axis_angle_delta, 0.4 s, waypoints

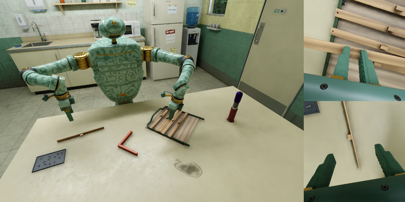R 431 -318 167, -1 0 -100, -98 -18 1, 70. L 553 260 112, -7 -21 -98, -71 70 -10, 17. Base. Camera 1198 -11 692, -81 19 -55, 25 97 -3

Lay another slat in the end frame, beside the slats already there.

right position: 0.0 0.0 0.0
left position: 1.1 9.6 -1.9; rotation: 0.91 -0.34 -0.25 12.8; gripper: 1.1
base: 0.0 0.0 0.0
